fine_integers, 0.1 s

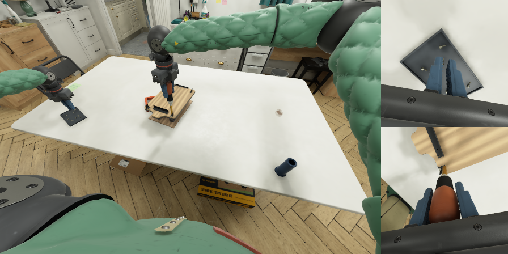R 622 248 228, 0 -2 -100, 94 -33 0, 35. L 575 882 39, 0 0 -100, 26 -97 0, 9. Camera 137 28 604, 63 15 -76, 24 -97 0
62165,24776,22784,25547,18072,-188,3459,57530,88159,3937,31154,4043,-19,867

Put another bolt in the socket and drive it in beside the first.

62145,24764,22883,25546,18076,-257,0,57547,88165,3905,31156,4045,-14,933
